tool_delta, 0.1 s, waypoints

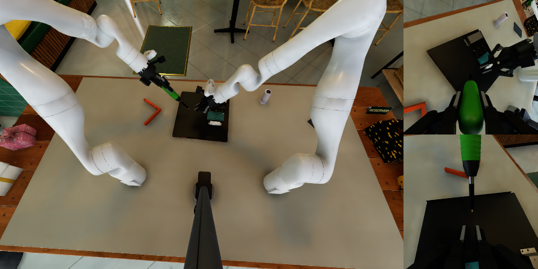R -14 703 512, -62 78 13, 23 2 97, 15. L -166 603 549, 58 81 -10, 62 -52 -59, 32. Camera 805, 0 89 45, 100 0 0

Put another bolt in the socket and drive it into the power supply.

R464513474499496524496 L505537521501500500490
